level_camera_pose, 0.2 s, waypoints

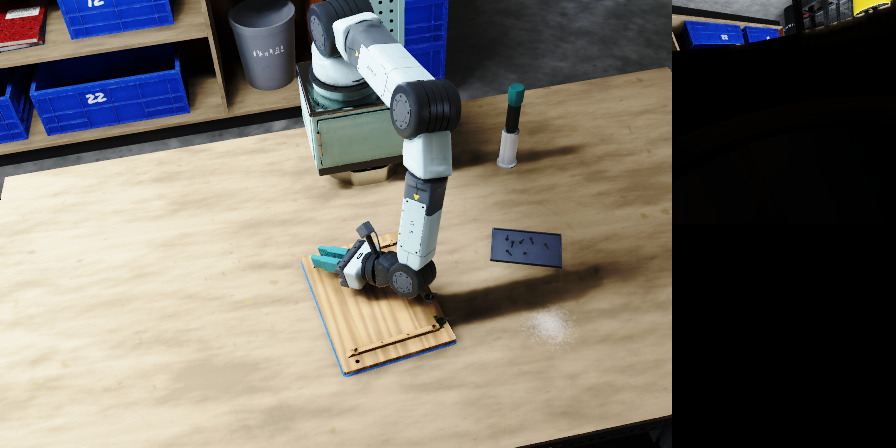R -103 1132 1020, -82 28 50, -52 0 -85, 18. Camera 1173, -5 71 70, 100 6 0
R474783505418528550448500415018

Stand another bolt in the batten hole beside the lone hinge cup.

R476780504418528550448500415019
